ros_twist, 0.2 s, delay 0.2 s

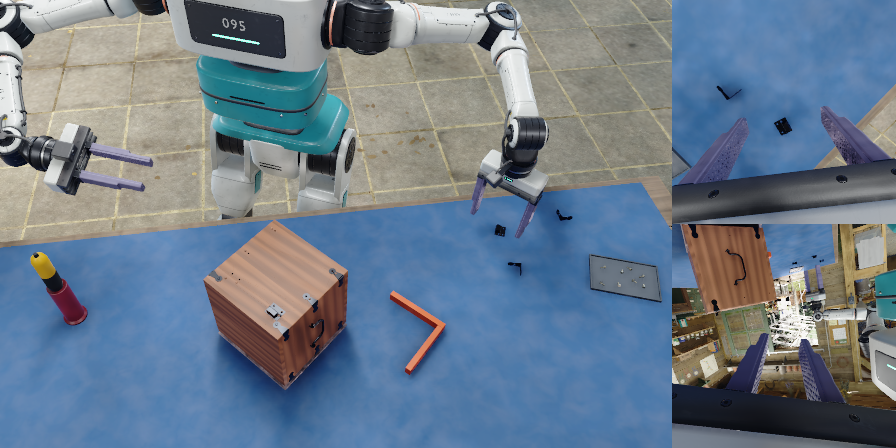R 411 -106 268, -12 99 -10, -94 -8 33, 42. L 148 586 74, 0 -1 -100, -34 -94 1, 100. Base. Camera 1058 482 1091, -60 -18 -78, -29 96 1

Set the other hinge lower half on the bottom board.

right_twist: {linear: {x: 0.000, y: 0.000, z: 0.000}, angular: {x: 0.00, y: 0.00, z: 0.00}}
right_gripper: {position: 0.042}
left_twist: {linear: {x: -0.013, y: 0.001, z: -0.008}, angular: {x: 0.00, y: 0.00, z: -0.51}}
left_gripper: {position: 0.060}
cmd_vel: {linear: {x: 0.000, y: 0.000}, angular: {z: 0.00}}
